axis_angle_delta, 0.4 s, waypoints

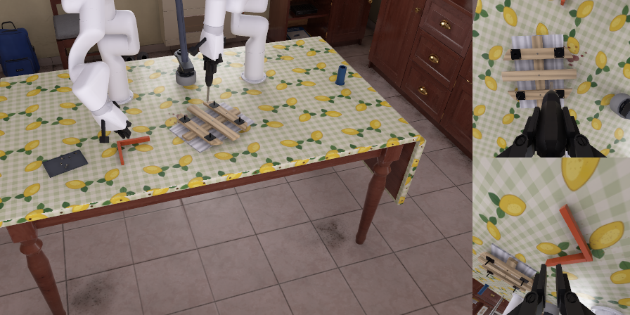R 481 -354 872, -11 42 -90, -53 -79 -30, 13. L 339 30 1021, 4 -10 -99, -92 -39 0, 31. Camera 1942 -414 1961, -72 25 -65, 31 95 3

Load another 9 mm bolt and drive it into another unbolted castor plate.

right position: -0.9 -6.0 -1.2; rotation: -0.26 -0.53 0.81 18.2
left position: -4.6 4.8 -3.4; rotation: 0.97 0.22 -0.03 5.2; gripper: 0.0
